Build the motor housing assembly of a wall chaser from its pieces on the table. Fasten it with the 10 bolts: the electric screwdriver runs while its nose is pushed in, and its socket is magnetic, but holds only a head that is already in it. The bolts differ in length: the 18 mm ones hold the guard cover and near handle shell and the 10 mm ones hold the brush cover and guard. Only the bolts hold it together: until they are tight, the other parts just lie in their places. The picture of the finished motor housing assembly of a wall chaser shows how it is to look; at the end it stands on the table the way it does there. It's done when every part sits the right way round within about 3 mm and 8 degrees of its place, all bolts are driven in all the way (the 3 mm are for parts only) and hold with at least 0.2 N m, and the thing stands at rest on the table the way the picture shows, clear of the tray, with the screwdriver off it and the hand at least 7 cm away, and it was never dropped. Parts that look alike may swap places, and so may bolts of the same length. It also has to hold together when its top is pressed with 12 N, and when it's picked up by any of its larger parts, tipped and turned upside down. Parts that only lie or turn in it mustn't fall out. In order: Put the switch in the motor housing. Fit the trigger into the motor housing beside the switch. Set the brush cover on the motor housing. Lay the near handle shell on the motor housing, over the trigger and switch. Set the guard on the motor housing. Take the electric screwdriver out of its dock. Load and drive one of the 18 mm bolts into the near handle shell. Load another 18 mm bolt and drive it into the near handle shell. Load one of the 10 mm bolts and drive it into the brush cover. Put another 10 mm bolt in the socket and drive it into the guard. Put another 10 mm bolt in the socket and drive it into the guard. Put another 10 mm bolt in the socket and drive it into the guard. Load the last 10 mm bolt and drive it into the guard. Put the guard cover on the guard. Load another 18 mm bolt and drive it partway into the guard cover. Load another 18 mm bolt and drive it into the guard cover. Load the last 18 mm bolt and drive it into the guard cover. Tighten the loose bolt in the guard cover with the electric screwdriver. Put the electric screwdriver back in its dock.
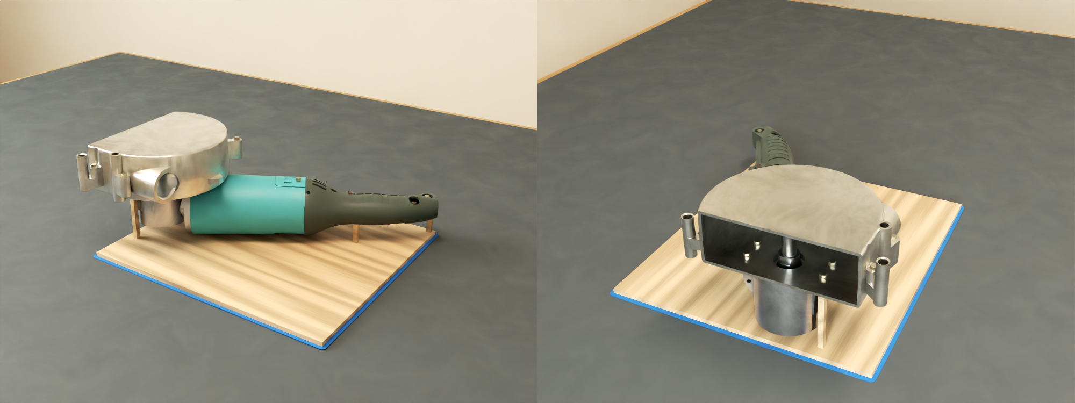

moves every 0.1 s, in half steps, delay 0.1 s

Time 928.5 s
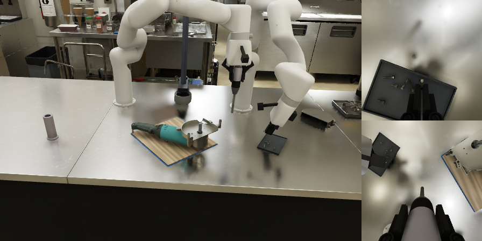C529 R563600527502598481400500493038e462542576 L604654508477597510520495598002e593527579

L532510484488504470500
L526514486489504475500
L518520491491504481500
L511522496494502489500
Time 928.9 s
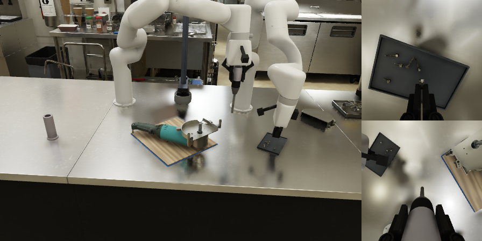C529 R563600527502598481400500493038e462542576 L611656504496600502522499597002e593527579

L504522500
L504516497499500497500
L503510499
hold
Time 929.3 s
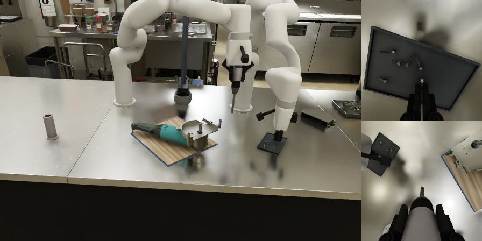C529 R563600527502598481400500493038e462542576 L612660504500600500523500597002e593528576

hold
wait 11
L500502500
hold
L500504500
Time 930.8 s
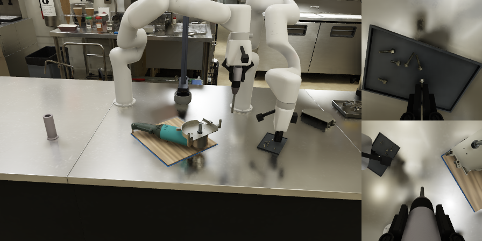C529 R563600527502598481400500493038e462542576 L612661504500600500523500597002e593528576

L500504500
L500506500
L500506500
L500508500
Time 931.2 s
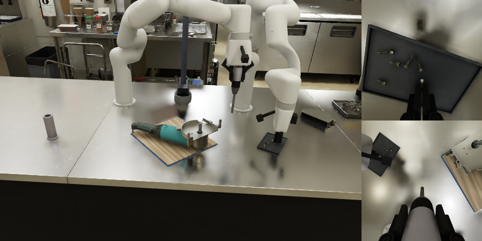C529 R563600527502598481400500493038e462542576 L612662504500600500523500597002e594528575

L500506500
L500504500
L500504500
hold
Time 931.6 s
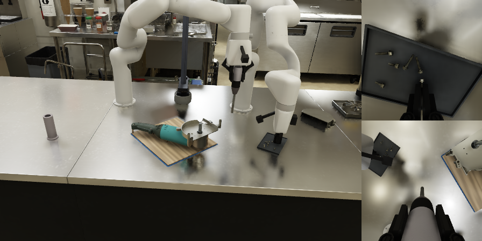C529 R563600527502598481400500493038e462542576 L612663504500600500523500597002e594529574

L500500500
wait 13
L500500500500500500514
L500500500500500500507
hold
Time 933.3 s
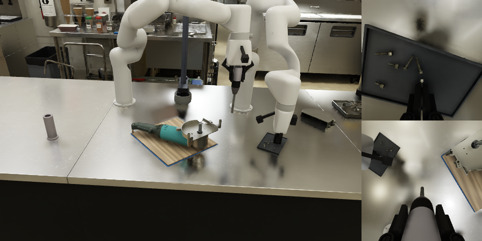C529 R563600527502598481400500493038e462542576 L612663504500600500523500597003e594529574

hold
hold
hold
L500498500
L500496500
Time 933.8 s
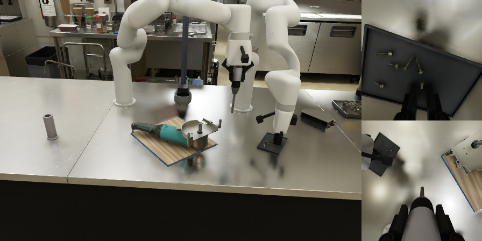C529 R563600527502598481400500493038e462542576 L612663504500600500523500597013e594529574

L500492500
L499488502
L499484502500500500505
L497482501
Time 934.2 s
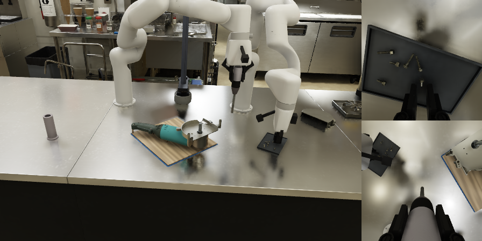C529 R563600527502598481400500493038e462542576 L612660504500600500523500597013e593528576

L497482501
L498488499
L498494499500500500497
hold
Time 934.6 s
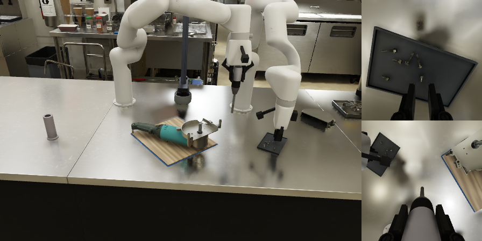C529 R563600527502598481400500493038e462542576 L611658504500600500523500597018e593527579

hold
L499500502500500500507
hold
hold
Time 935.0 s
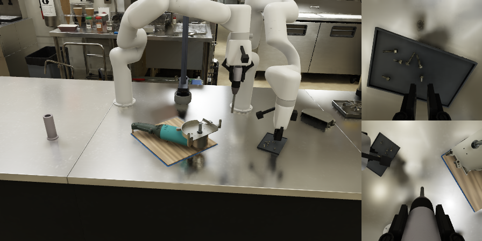C529 R563600527502598481400500493038e462542576 L611658504500600500523500597015e593527579

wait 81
L501502498500502500496
L503504499
L503506499500502500500
L503506499500502500506
